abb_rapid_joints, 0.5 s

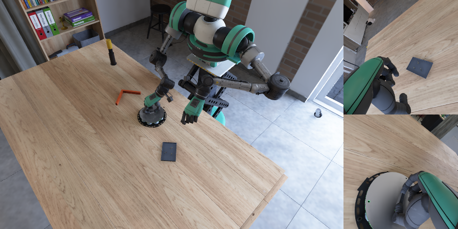R joints 45 9 -59 94 -1 -100 78, 508 4 790, 0 0 -100, 91 -42 0, 11, tips 17 28 106, 18 65 108, 7 45 63, -10 43 56, -22 41 51. L joints 56 74 -49 128 49 -77 61, 480 271 933, 1 0 -100, -99 -17 -1, 26, tips 16 -19 106, 16 -75 107, 6 -44 74, -10 -40 66, -21 -39 60. Torso joints 231. Base. Camera 1032 712 1774, -46 -47 -75, -73 69 1
T_ROB_R: MoveAbsJ [45.0,9.2,-58.8,93.8,-0.8,-99.7,78.1], vmax, fine, tool0;
T_ROB_R: g_MoveTo 11.3;
T_ROB_R: Set_thumb [16.7,28.5,106.5];
T_ROB_R: Set_index [18.2,64.9,107.5];
T_ROB_R: Set_middle [6.6,44.7,63.0];
T_ROB_R: Set_ring [-10.0,42.8,56.1];
T_ROB_R: Set_little [-22.0,41.5,50.8];
T_ROB_L: MoveAbsJ [55.6,74.1,-48.6,128.0,49.4,-77.3,60.9], vmax, fine, tool0;
T_ROB_L: g_MoveTo 25.9;
T_ROB_L: Set_thumb [15.8,-18.7,106.4];
T_ROB_L: Set_index [16.3,-75.4,107.3];
T_ROB_L: Set_middle [6.0,-43.9,74.2];
T_ROB_L: Set_ring [-10.1,-40.4,65.9];
T_ROB_L: Set_little [-21.4,-39.4,59.6];
Set_torso [230.9];
Set_base [0.0,0.0,0.0];

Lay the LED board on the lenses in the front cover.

T_ROB_R: MoveAbsJ [44.6,9.6,-58.7,93.9,-0.9,-99.1,78.1], vmax, fine, tool0;
T_ROB_R: g_MoveTo 0.0;
T_ROB_R: Set_thumb [18.0,37.5,103.0];
T_ROB_R: Set_index [19.5,55.5,103.0];
T_ROB_R: Set_ring [-10.1,43.0,56.0];
T_ROB_R: Set_little [-21.7,41.5,50.7];
T_ROB_L: g_MoveTo 25.6;
T_ROB_L: Set_thumb [15.8,-18.6,106.5];
T_ROB_L: Set_index [16.0,-75.4,107.1];
T_ROB_L: Set_middle [6.2,-43.6,74.0];
T_ROB_L: Set_ring [-10.5,-40.9,65.3];
T_ROB_L: Set_little [-21.1,-39.4,59.7];
Set_base [0.0,0.2,0.0];
